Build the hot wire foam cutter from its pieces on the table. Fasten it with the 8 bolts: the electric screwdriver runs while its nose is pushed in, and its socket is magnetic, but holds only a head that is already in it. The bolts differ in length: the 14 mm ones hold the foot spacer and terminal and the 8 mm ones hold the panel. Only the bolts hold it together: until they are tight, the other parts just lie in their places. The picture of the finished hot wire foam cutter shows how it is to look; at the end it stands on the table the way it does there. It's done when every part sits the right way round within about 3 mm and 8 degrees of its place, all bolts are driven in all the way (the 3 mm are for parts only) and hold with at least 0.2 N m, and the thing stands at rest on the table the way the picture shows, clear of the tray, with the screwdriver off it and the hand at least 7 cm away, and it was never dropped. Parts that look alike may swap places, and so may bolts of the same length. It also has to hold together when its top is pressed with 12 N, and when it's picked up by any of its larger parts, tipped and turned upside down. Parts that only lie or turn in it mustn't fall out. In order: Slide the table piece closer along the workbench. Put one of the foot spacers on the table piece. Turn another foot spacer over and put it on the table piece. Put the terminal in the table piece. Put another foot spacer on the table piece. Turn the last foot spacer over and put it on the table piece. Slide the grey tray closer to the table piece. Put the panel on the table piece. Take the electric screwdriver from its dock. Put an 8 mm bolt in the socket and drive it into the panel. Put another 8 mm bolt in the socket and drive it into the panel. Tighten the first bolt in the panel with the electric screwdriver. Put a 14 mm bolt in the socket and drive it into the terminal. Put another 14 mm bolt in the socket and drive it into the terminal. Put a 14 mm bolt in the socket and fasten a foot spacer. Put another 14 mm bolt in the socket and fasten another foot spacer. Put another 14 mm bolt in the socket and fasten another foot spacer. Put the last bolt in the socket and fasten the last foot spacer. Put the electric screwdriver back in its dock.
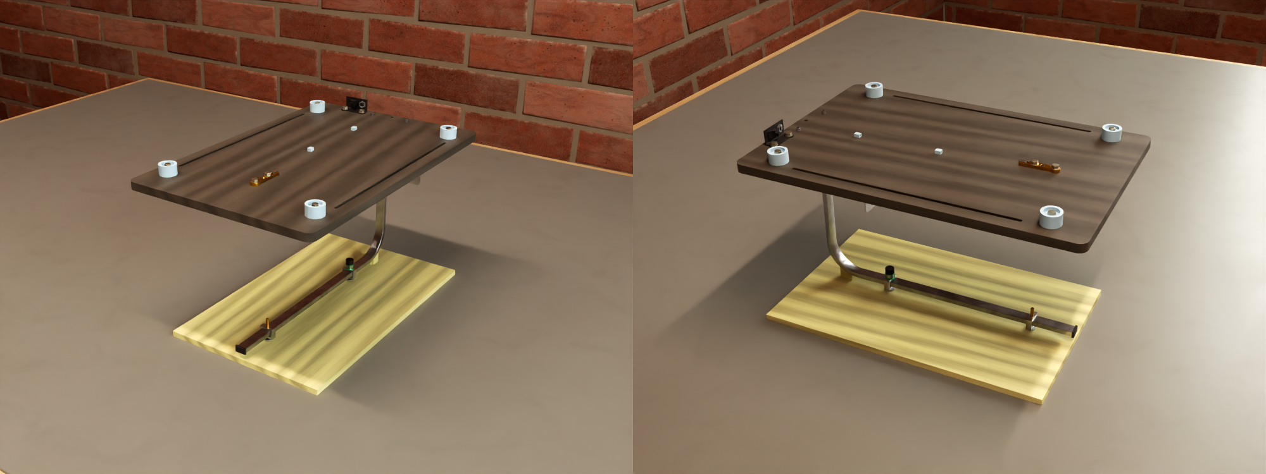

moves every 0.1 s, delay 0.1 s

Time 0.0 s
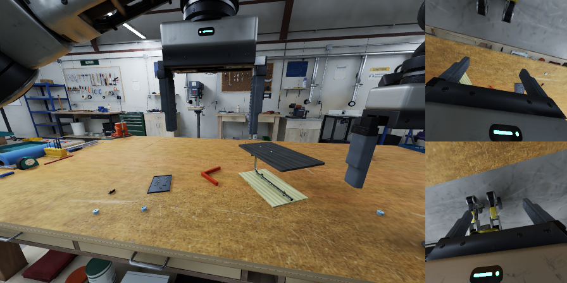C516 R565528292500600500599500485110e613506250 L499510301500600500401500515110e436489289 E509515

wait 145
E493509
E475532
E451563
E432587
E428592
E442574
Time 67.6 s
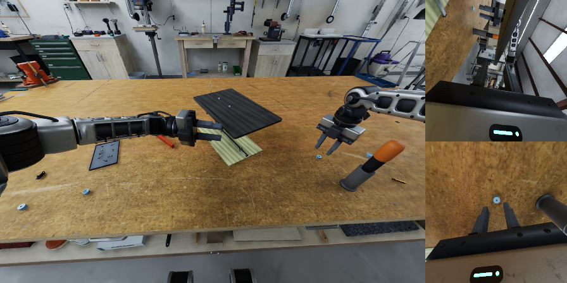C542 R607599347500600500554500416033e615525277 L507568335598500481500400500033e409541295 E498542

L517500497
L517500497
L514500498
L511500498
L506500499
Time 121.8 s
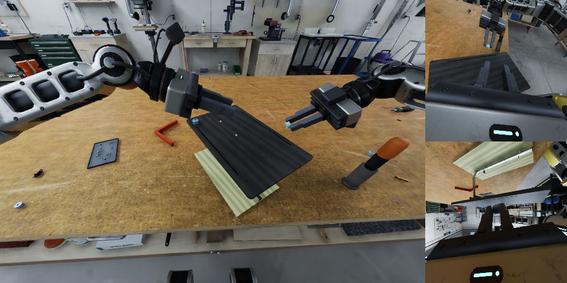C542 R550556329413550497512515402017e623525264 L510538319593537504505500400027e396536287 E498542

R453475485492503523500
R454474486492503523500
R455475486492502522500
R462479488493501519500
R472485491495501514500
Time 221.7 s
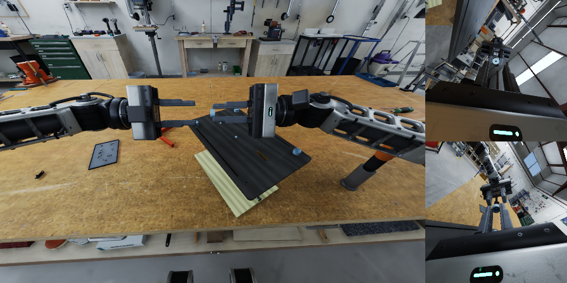C542 R500541318400503499497413549017e613544277 L489541319600501503500412548030e381532270 E498542

R510510485514497478500 L465517506530501515500e490491482
R508513481518494471500 L463521508536503519500
R508515479521492466500 L462523509539506522500
R510516478521490465500 L461525510539508523500
R512515478519487465500 L461524509538511523500
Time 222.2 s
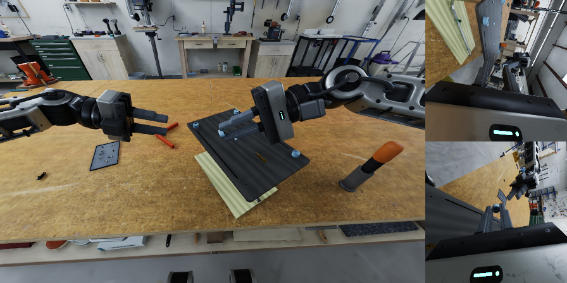C542 R505549309413549498451415519017e616528275 L469553322595530507531406488030e376530260 E498542

R513515478517485464500 L461524509537514523500
R513514479515483464500e475463516 L460524510536517523500
R513513478513480465500 L460524510534520524500e499497497
R513511478510479466500e463464518 L460523510532522525500
R514509479507479466500 L461522510531524525500e500495500
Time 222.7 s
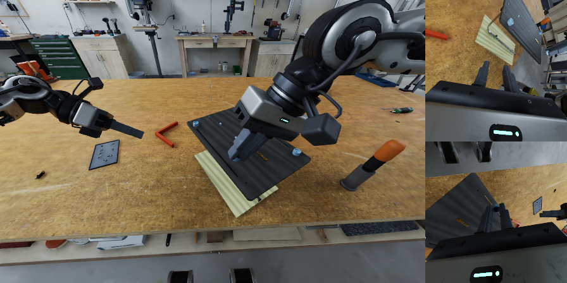C542 R512555297461592499410462476017e606509282 L448565328578562512548454425030e374530256 E498542

R512508482504482471500e462477514 L460524510528526525500
R508503487502487479500 L459521510526529525500e501496502
R506503492500492488500 L459522509523531525500
L459520510521532526500
L458524508518533526500
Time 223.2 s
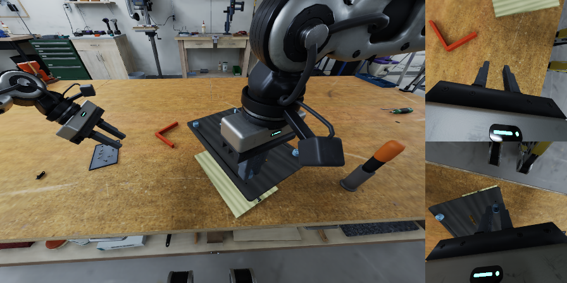C542 R517558290501600500412500453017e589495289 L426576333551585515507513401030e375528257 E498542

L458521509516535526500
L457521509513536526500
L458521509510537526500
L459520509507537526500e504498507
L460519508505537525500
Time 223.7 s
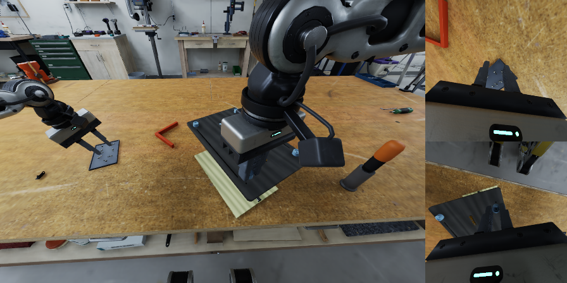C542 R517558290500600499412500453017e589495289 L403588338516597515437522426030e376529259 E498542

L465515507502532522500
L474511505500524516500
L485506503500514510500
L494503501
L499501500500501501500
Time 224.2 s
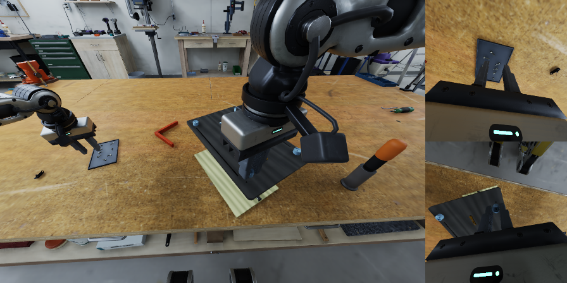C542 R517557290500600499412500453017e589495289 L389593340494598516408500462030e377528262 E498542

hold
hold
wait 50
R500503500
R500507499
R500512499
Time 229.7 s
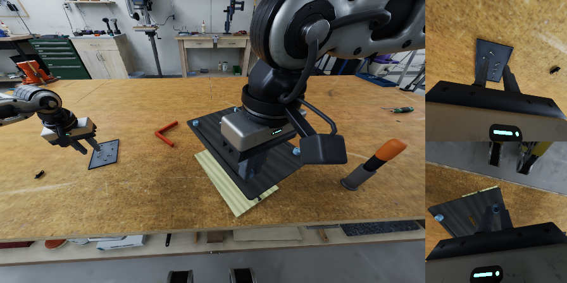C542 R517558290500600499412500453017e589495289 L389593340493598516408500462030e377528262 E498542

R501514500
R501513501
R500510501
R500507500
R500504500
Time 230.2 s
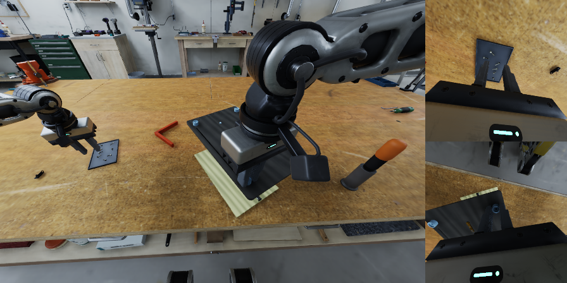C542 R517564290500600499412500453017e589498291 L389593340493598516408500462030e377528262 E498542

hold
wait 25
L501505500
L502511499
L504518499
L506522499
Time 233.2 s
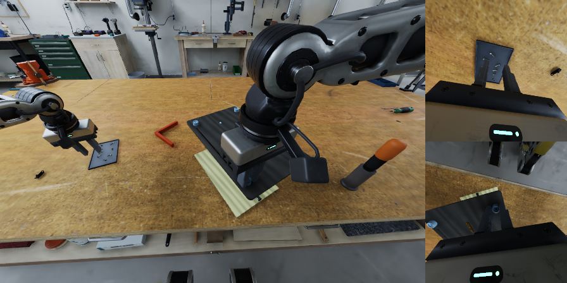C542 R518564290500600500412500453017e589498291 L390595340493598516408500461030e377529262 E498542

L506523499
L505521499
L503517500
L501512500
L500507500
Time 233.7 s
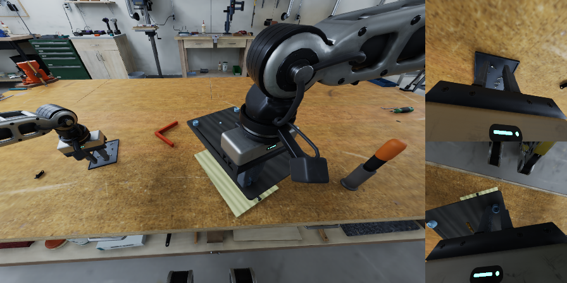C542 R518564290500600500412500453017e589498291 L392606340493598516408500462030e378532264 E498542

L500505500
hold
L500504500
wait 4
L501503499
L502503497
L505503493
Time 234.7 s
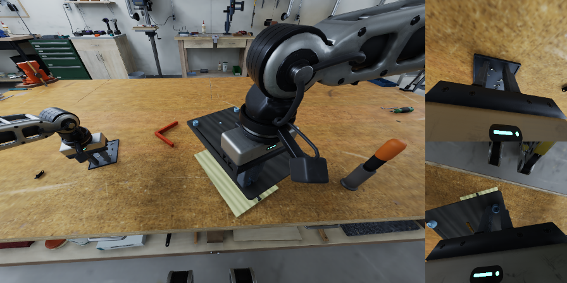C542 R517564291500600500412500453017e589498291 L392608340493598516408500461030e378532264 E498542

L506503489
R500503500 L508503486
L510503481e496496491
L512503478
L511503478
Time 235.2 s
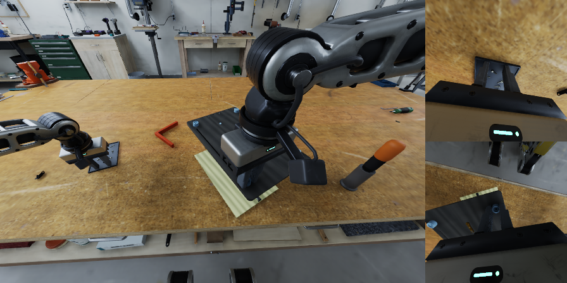C542 R517565290500600500412500453017e589499291 L396609334493598517408500461030e376533261 E498542

L512503477
L513503475
L513503475
L513503475
L513503476
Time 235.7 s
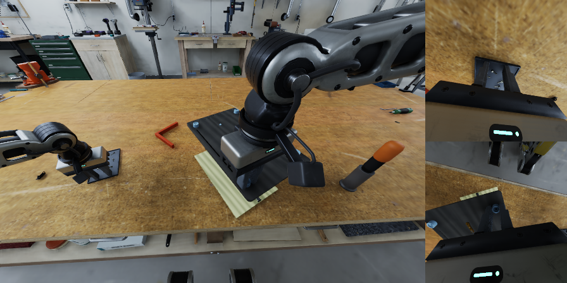C542 R517566290500600500412500453017e589499291 L401609324493598518408500461030e374533254 E498542

L512503477
L512503478
L511503480
L509503483
L507503486
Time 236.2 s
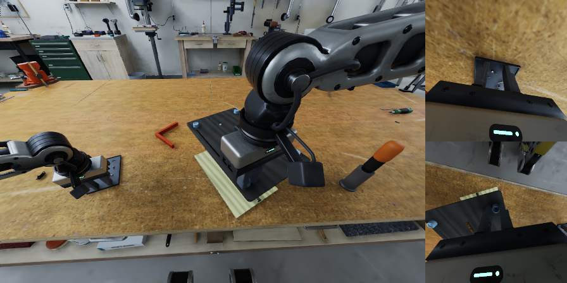C542 R517566290500600500412500453017e589499291 L407609314493598518408500461030e372533249 E498542

L505503489
L504503491
hold
hold
hold
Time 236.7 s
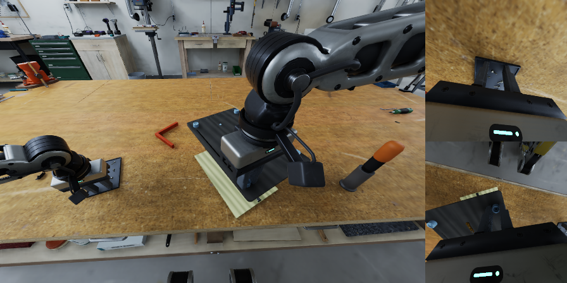C542 R517566290500600500412500453017e589499291 L408609312493598518408500461030e371533247 E498542

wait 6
R500502500500500500515
R500502500500500500512
hold
hold
hold
R500497499 L502501495
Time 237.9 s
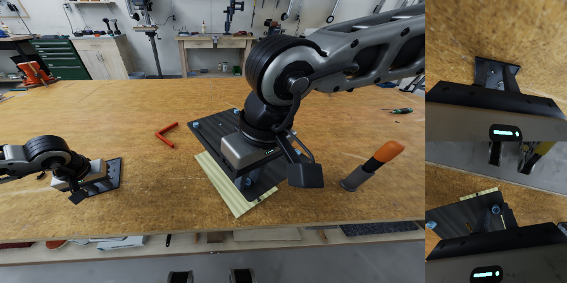C542 R517566290500600499412500453029e589499291 L408609312493598518408500461030e371533247 E498542

R500493499 L501496495
R500487500 L498490497
R500482500 L494483500499498499516
R500483500 L483484505499491498500
R500487500 L471489508498485497500
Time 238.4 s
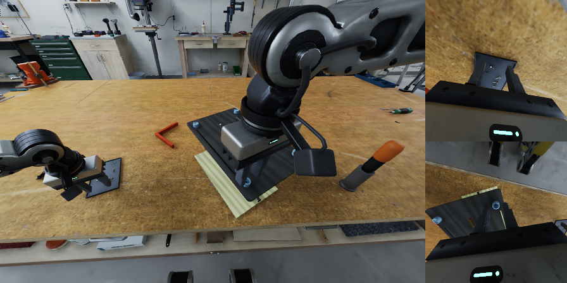C542 R517560290500600500412500453029e589497290 L406604312494599516409501459046e371533245 E498542

R500493500 L461495508498480496500
L455497509498477495500
L452499510498475496500
L451499511498475497500
L452499510498475497500
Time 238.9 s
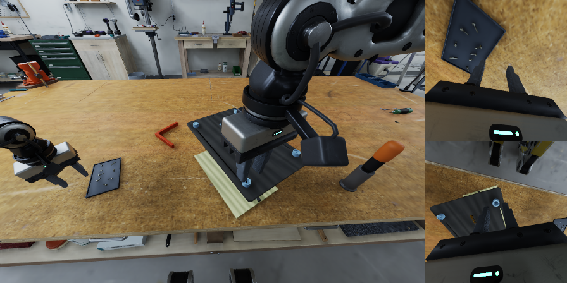C542 R518557290500600500412500453029e589496289 L384602316496599510432505427046e370532242 E498542

L452498510498475497500
L453498510497475497500
L453498510497475497500
L453498510497475498500e507498525
L454498510497476499500
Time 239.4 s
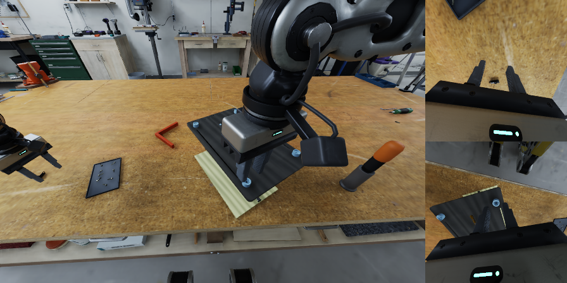C542 R518557290500600500412500453029e589496289 L359601322499600504473503404046e372533249 E498542

L462498508498480500500
L472500505498486500500
L484499503499492500500
hold
hold
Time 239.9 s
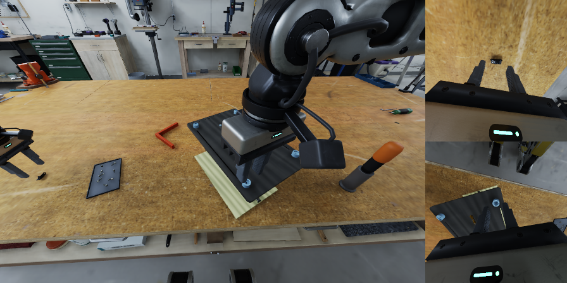C542 R518558290500600500412500453029e589496289 L344601325501600500500500400046e377534262 E498542

hold
hold
hold
L499500500
hold
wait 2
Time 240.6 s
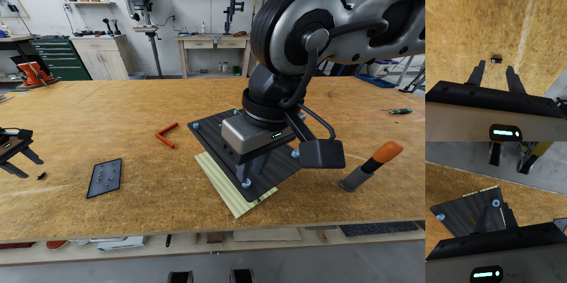C542 R518558290500600500412500453029e589496289 L343601325500600500500500400046e377534262 E498542

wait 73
L500502500500497500500
L501506501500493500500
L501511501500490500500
L501515500500490500500
L501516500500492500500
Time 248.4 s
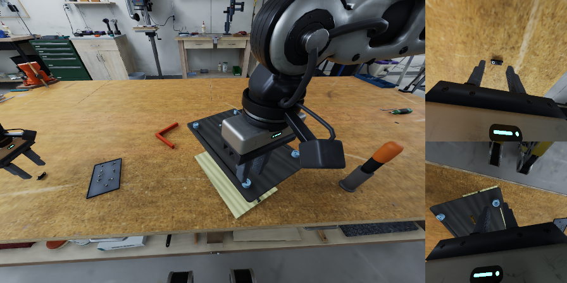C542 R518558290500600500412500453029e589496289 L344603325500600500509500400046e377535263 E498542

L501515500
L500511500
L500507500
L500504500
hold
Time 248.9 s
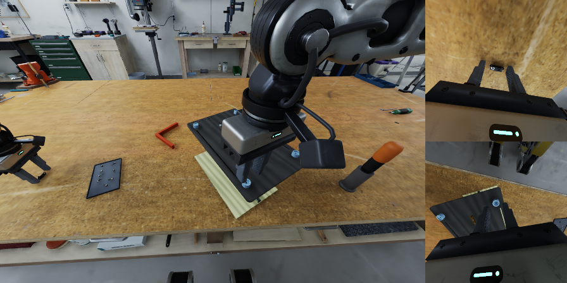C542 R518558290500600500412500453029e589496289 L344610325500600500516500401046e378538264 E498542

hold
L500500500500499500460
L500500500500499500460
L500500500500500500465
hold
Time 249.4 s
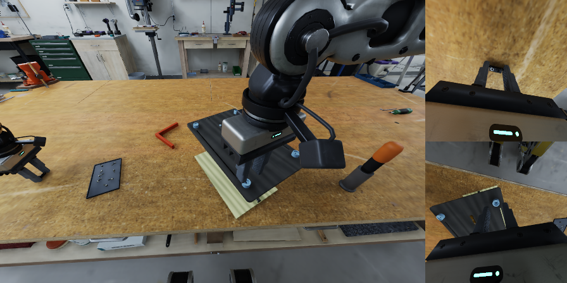C542 R518558290500600500412500453029e589496289 L344611325500600500517500401030e378538264 E498542

hold
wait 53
R499499501499500501494 L500499500
R496496507496501505500 L500496500
R491492515491502511500 L501491500
R486487525485503519500 L503484500500501500500
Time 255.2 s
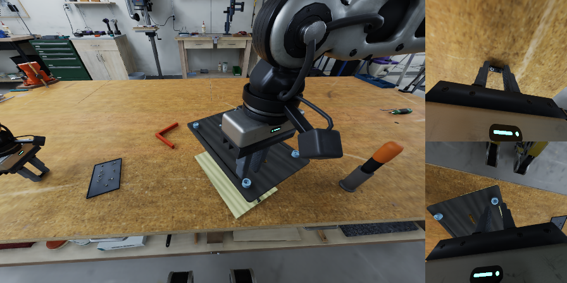C542 R516557292495600495412493454023e590497289 L344609325500600500516500401030e378538264 E498542

R483482533479504526500 L507480500500504499500
R482479539476505529500 L519479500500510498500
R481478540475505529500 L531480499500516497500
R481476540474505529500 L541480498501521496500
R483476538475504527500 L547481498501524495500
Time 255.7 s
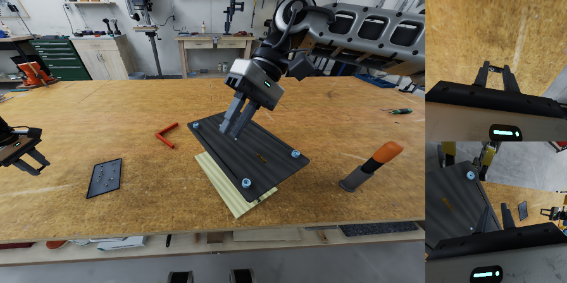C542 R507547311449577460426438475023e595514293 L354599325503600500499500400030e375533258 E498542

R487481531481503522500 L550481497501526494500
R490487521487502515500 L550481497502526494500
R494492510493501508500 L550481497503526494500e498493493
L551481498503526495500
L551481498503526495500
